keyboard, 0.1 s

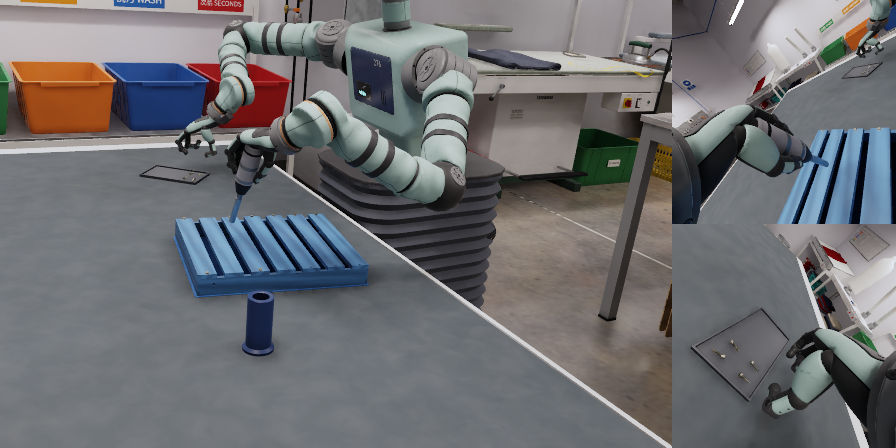R -313 522 1832, 0 100 0, -99 0 16, 28, tips 13 11 91, 13 67 91, 5 37 62. L -126 382 1266, -24 92 30, 88 34 -33, 26, tips 13 -19 104, 20 -57 105, 6 -58 105. Base. Camera 567, 3 35 94, 100 -9 0

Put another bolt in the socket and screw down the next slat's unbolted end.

R> d1 s1 L> d1 s1 x15
